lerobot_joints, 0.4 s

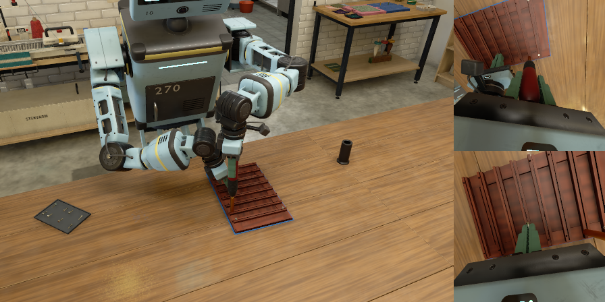R joints 68 8 -55 97 -131 91 -21, 454 61 793, 3 40 -92, 100 -8 0, 2. L joints 119 12 -89 75 -89 92 -56, 559 28 946, 0 0 -100, 87 -50 0, 30. Torso joints 399. Base. Camera 1350 -306 1604, -76 30 -57, 36 93 1
{"right_j1.pos": 67.7, "right_j2.pos": 7.6, "right_j3.pos": -54.6, "right_j4.pos": 96.7, "right_j5.pos": -131.5, "right_j6.pos": 90.5, "right_j7.pos": -21.5, "right_grip.pos": 1, "left_j1.pos": 119.1, "left_j2.pos": 11.5, "left_j3.pos": -88.5, "left_j4.pos": 75.2, "left_j5.pos": -88.7, "left_j6.pos": 92.2, "left_j7.pos": -56.2, "left_grip.pos": 28, "t1.pos": 399.2, "forward.pos": 0.0, "left.pos": 0.0, "turn_left.pos": 0.0}

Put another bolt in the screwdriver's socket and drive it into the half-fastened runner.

{"right_j1.pos": 67.4, "right_j2.pos": 7.8, "right_j3.pos": -54.7, "right_j4.pos": 95.9, "right_j5.pos": -131.6, "right_j6.pos": 89.5, "right_j7.pos": -22.1, "right_grip.pos": 0, "left_j1.pos": 118.6, "left_j2.pos": 11.6, "left_j3.pos": -88.8, "left_j4.pos": 75.0, "left_j5.pos": -89.1, "left_j6.pos": 91.7, "left_j7.pos": -56.6, "left_grip.pos": 0, "t1.pos": 398.9, "forward.pos": -0.1, "left.pos": 0.1, "turn_left.pos": 0.0}
